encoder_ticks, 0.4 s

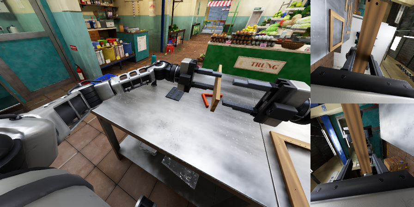R joints 51 46 -45 105 -41 49 -154, 435 -42 1016, 1 100 0, 0 0 -100, 58. L joints 66 38 -62 88 -30 48 -164, 497 5 1014, 0 -100 0, 0 0 100, 38. Torso joints 299. Base. Head 27 39. Camera 116 39 1183, 69 35 -63, 45 -89 0
2623,2576,1541,3246,1586,2602,299,58,2802,2483,1347,3047,1707,2597,179,38,299,0,0,2048,2354,2494

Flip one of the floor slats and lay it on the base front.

2626,2567,1533,3247,1575,2593,304,58,2802,2483,1347,3047,1708,2597,179,28,299,0,0,2048,2354,2494
